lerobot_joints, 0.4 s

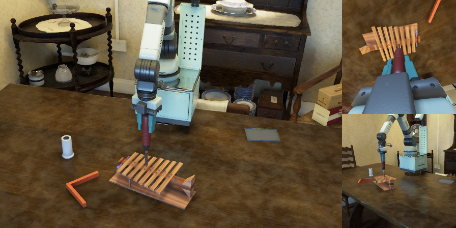R joints -13 27 -9 114 6 39 15, 430 13 240, 1 0 -100, -25 -97 0, 32. Camera 1684 339 1072, -84 -16 -51, -21 98 4
{"j1.pos": -12.8, "j2.pos": 26.7, "j3.pos": -8.7, "j4.pos": 114.4, "j5.pos": 6.1, "j6.pos": 39.0, "j7.pos": 14.6, "grip.pos": 34}

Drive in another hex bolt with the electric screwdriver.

{"j1.pos": -12.9, "j2.pos": 26.5, "j3.pos": -8.7, "j4.pos": 114.9, "j5.pos": 6.1, "j6.pos": 38.7, "j7.pos": 14.6, "grip.pos": 0}
